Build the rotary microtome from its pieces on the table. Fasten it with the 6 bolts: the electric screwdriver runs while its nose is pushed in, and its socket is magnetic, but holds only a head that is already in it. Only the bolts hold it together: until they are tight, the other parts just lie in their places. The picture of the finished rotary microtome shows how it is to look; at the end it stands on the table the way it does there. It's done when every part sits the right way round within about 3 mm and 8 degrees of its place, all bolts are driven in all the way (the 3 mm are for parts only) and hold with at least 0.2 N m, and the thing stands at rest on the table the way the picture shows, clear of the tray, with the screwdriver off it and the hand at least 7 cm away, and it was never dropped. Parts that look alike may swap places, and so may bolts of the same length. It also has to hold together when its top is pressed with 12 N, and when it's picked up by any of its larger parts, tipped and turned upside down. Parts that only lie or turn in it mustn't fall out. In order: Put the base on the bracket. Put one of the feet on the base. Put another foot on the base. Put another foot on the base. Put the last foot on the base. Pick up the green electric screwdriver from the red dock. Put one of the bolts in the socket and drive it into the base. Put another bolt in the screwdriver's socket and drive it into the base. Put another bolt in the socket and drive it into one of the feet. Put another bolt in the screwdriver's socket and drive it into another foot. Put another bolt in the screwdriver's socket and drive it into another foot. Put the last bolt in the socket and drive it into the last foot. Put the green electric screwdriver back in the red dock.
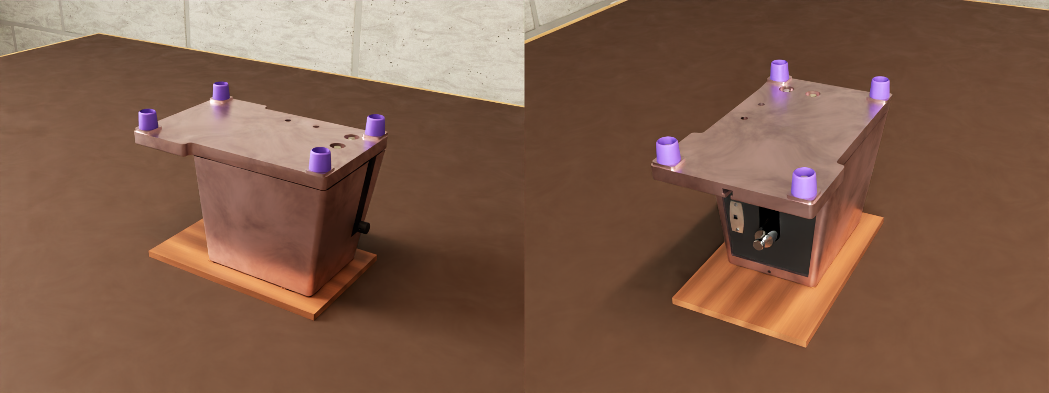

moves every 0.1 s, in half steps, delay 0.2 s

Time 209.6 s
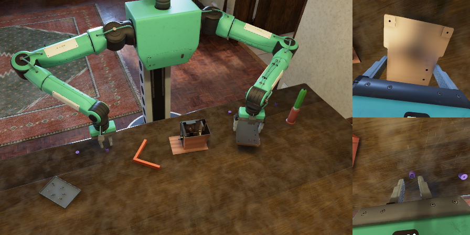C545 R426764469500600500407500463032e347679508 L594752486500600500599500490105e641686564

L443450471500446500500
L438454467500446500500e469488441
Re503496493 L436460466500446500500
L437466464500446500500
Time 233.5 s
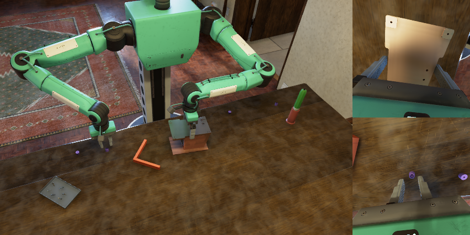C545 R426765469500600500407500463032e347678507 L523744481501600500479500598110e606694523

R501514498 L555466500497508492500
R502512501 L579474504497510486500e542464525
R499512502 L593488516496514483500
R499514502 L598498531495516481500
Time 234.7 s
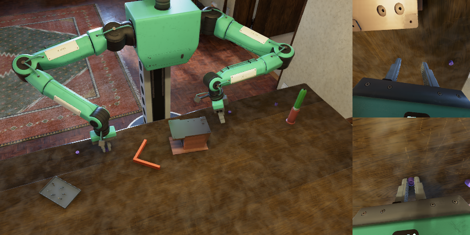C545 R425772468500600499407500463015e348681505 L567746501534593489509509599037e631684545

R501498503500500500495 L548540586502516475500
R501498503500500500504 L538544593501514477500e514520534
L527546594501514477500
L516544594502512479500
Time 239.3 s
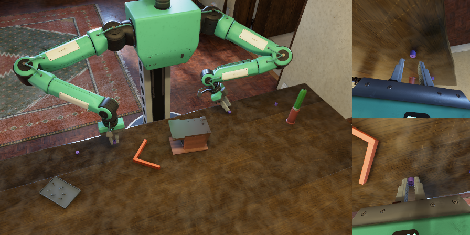C545 R438759472500600499405500468015e351681501 L580764537559578481531500595033e636695558

R598442531500510500500
R599446532502510501500
R599448532502510501500
R600452530500510500500e602512424
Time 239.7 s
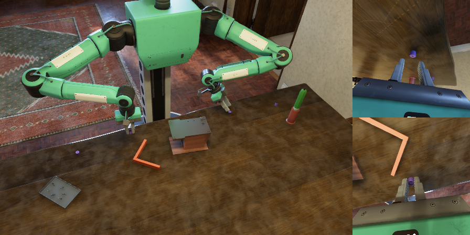C545 R455748476500600499403500474015e363686487 L580764537559578481531500595033e636695558

R601456528500510500500
R601462528500510500500
R601466528501510498500
R595478528501508498500
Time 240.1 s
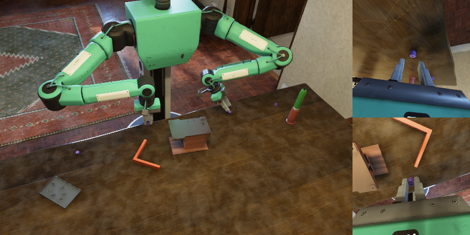C545 R478737483499600500402499482015e384689472 L580764537559578481531500595033e636695558

R585492526498508499500
R565506521
R542516514
R518516508501502498500
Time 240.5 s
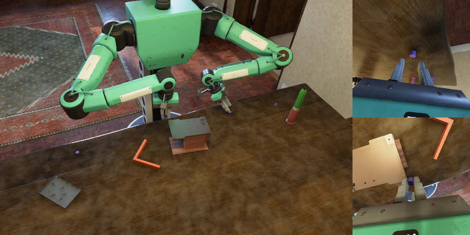C545 R497734488499600499401499488015e408691463 L580764537559579481531500595033e636695558

R503512503
R497508501
R498504499
hold
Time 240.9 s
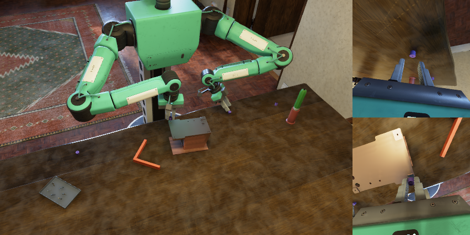C545 R501737489500600500401500489015e414694462 L580764537559579481531500595033e636695558

hold
hold
hold
R499500502
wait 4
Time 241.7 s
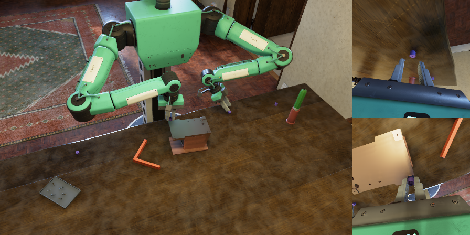C545 R501738489500600500401500489015e414694462 L580764537559579481531500595033e636695558

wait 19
R499506502
R500512504
R500514504
R498512504
R497508501
R497502501500500500515
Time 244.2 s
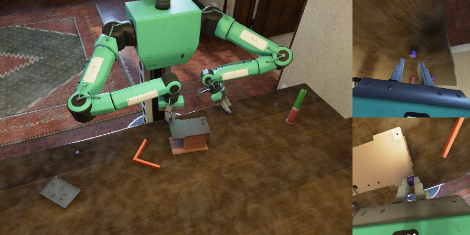C545 R501740489500600500401500489015e414695462 L580764537559579481531500595033e636695558

hold
hold
hold
hold
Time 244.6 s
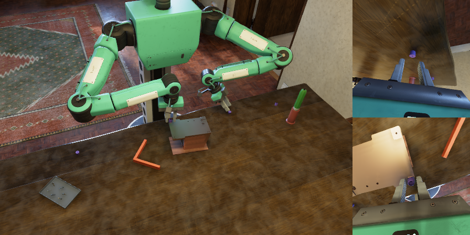C545 R501741489500600500401500489030e414696462 L580764538559579481531500595033e636695558

hold
hold
hold
R499500502
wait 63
R497492501 L502502501
R496484500 L504508500
R482474497499504502500 L506514501502502501500
R464466493498510506500 L506518501
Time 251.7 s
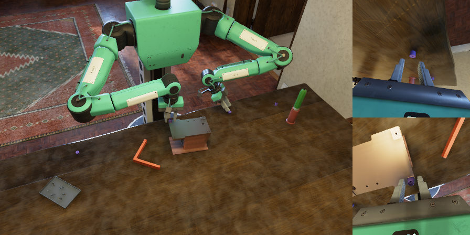C545 R501741489500600500401500489030e413696462 L580764537559579481531500595033e636695558

R433470489494518508500 L504514502
R406480481493526512500 L501508503e500498496
R390496477492534514500e410462522 L499508502
R387506473490538518505e410450527 L498512499
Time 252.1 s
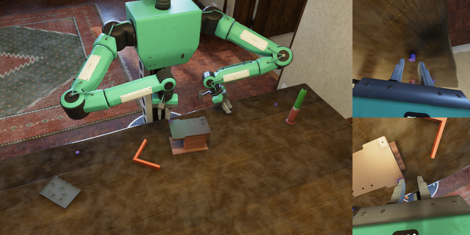C545 R491735487495600497400495498030e408692463 L582768537558579481532499595033e637696560

R387514473488540517500 L500514500
R389522474486540518497 L499516502
R390526477484538517500 L499514502
R393524476484538517500 L500506500500500500478
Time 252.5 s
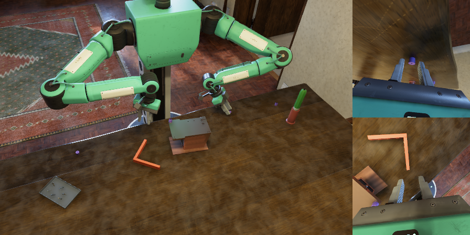C545 R471736482485599493403486522035e389684469 L582770537558579481532499595033e636695559

R394526474483538514500
R395530472481538514500
R394534474478538515500
R394536474478536515500
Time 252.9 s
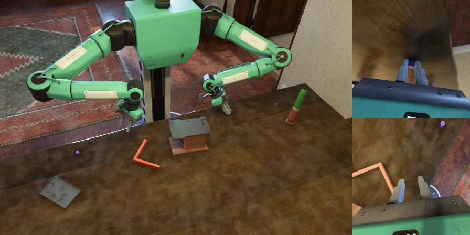C545 R446743476470595488418480553032e372683479 L582772537558579481532499595016e636696559

R396536474477536514500 L500498500500500500494
R395536476475536513500
R396538479473534512500
R396540479474532510500
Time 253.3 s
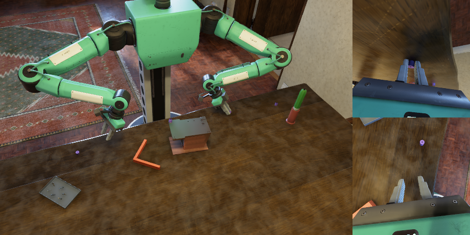C545 R427750471458589484434482573032e359682491 L582772537558579481532499595015e636696559

R402542479476530511500
R412542477476526509500 L501500503
R431534483482518505500
R452522490489510504500
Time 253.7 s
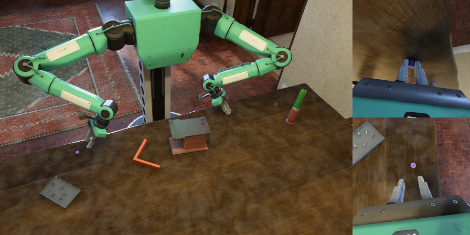C545 R405759466447582480455493589032e351680501 L582772537558579481532499595015e636696559

R476510496495506502500
hold
hold
hold
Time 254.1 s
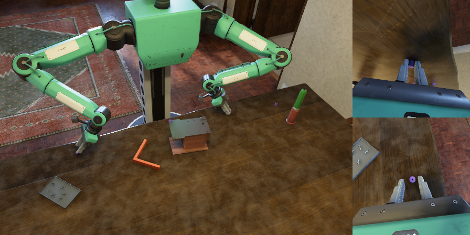C545 R394764463442578478464499593032e349680505 L582772537559579481532499595015e636696559

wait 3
L501498503501500507500
L501496503504500515500
L501492503509500530500
L501492503514500543500
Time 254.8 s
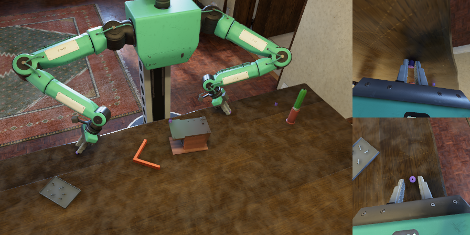C545 R394764463442579478464499593032e349680505 L582772537558579481532499595015e637696560

L501492503518500554500
L501494503518500558500
L502496501520500561500
L502498501519500563500
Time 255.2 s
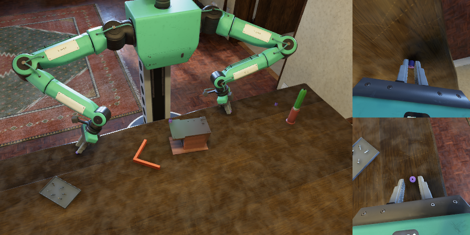C545 R394764463442579478464499593032e349680505 L582770537533594490532498595015e645687575

L502498501519500563500
L502498501520500561500
L500498500520498561500
L502500501520498561500
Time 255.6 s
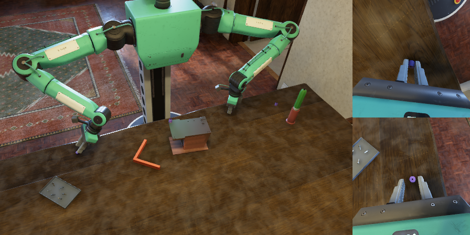C545 R394764463442579478464499593032e349680505 L582770537496600502532499595015e649680595

L502500501517500555500
L499500502514500548500
L497502501511500540500
L499504502509500530500
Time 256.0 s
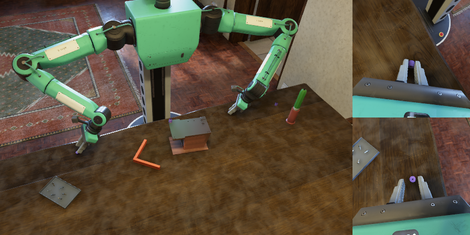C545 R394764463442579478464499593032e349680505 L583770537451586517532500595015e649680600

L499504502508500523500
L499504502506500516500
L499502502502500510500
L499500502500500504515
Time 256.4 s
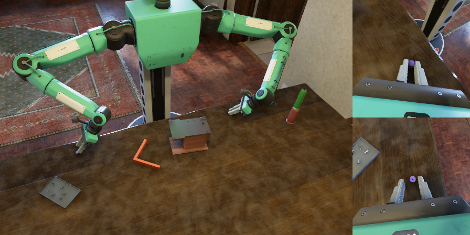C545 R395764463442579478464499593032e349680505 L583770537432570522531501595015e649684599

L499498502501500503506
hold
L499500502499500497500
L499500502498500490500
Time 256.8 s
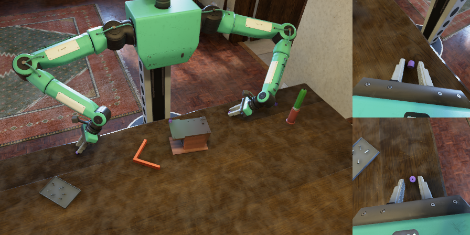C545 R395764463442579478464499593032e349680505 L582771537429567523531501595030e649685598

L499498502492500477500
L499498502488500467500
L498498504485500454500e506472502
Re502498496 L499498502483500445500
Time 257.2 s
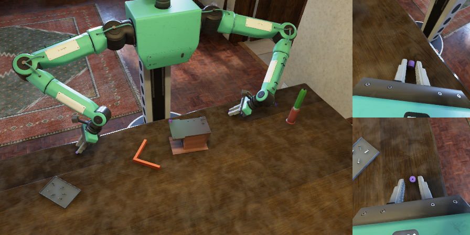C545 R395764463442578478464499593032e349680505 L582771537432570522531500595021e649684599

R499498502 L499496502480500439500e502480486
Re502492494 L499496502480500439500
L501502503480500439500
L501498498480500441500
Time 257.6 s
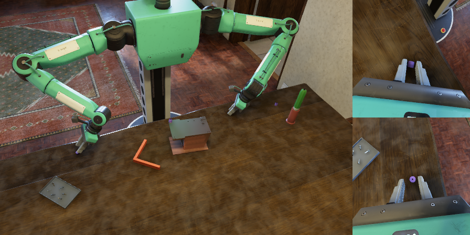C545 R394764463442578478464499593032e348680505 L582771537460591513532500595021e650678598

L500502500480500441500
L500502500480500439500
L500500500480500439500
L500500500480500439500
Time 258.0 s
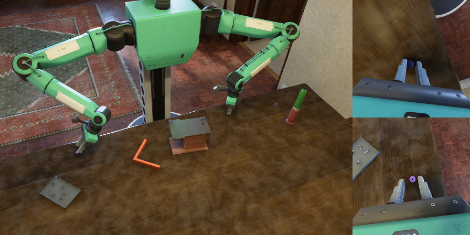C545 R394764463442579478464499593032e349679505 L582771537507600498532499595021e648680587

L500500500481500444500
L502500501483500449500
L501500503487500460500
L501500503491500474500
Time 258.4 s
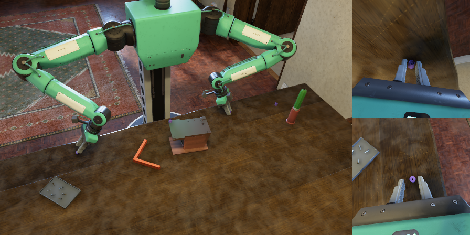C545 R394764463442579478464499593032e349679505 L582772537547587485531499595021e641691566

L501500503497500488500
L501500503500500496490e493500486
hold
hold
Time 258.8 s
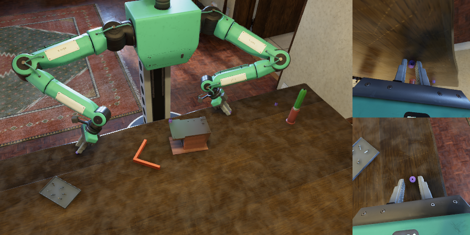C545 R394764463442579478464499593032e349679505 L582772537563575479531500595021e634698556

hold
hold
L499500502500500500495
hold
hold
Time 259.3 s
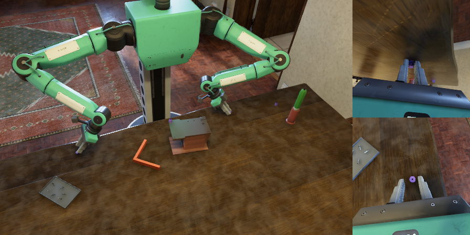C545 R394764463442579478464499593032e348679505 L582772537564574480531499595015e634698555

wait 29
L500496500
L498490499499500502500
L493478495501500507500
L487462490505500518500
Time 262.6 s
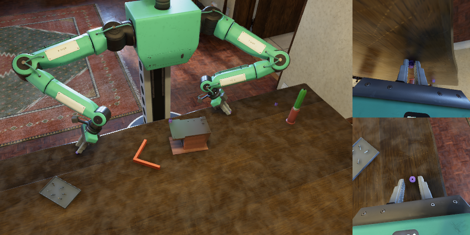C545 R394764463442579478464499593032e348680505 L582771537564574480531499595015e634698555

L475448478511500531500
L462438466515500546500e532434531
L452432455518500558500
L444430448521500568500
